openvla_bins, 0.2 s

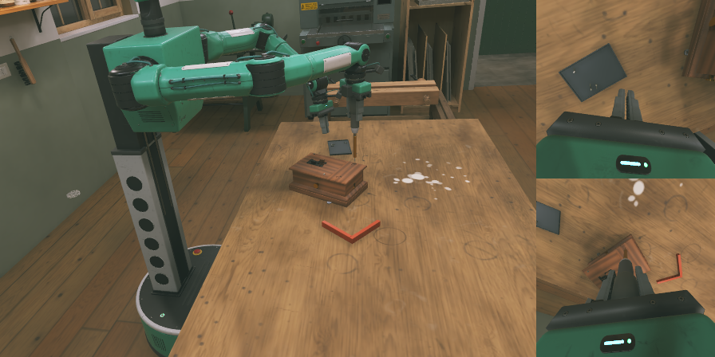R 298 -216 1412, 10 87 48, 47 38 -79, 35. L 248 -208 1779, 21 94 28, -67 34 -66, 5. Base. Camera 801, -10 -87 -48

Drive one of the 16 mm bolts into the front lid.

128 129 129 128 128 128 59 140 135 160 146 105 130 0 128 128 128
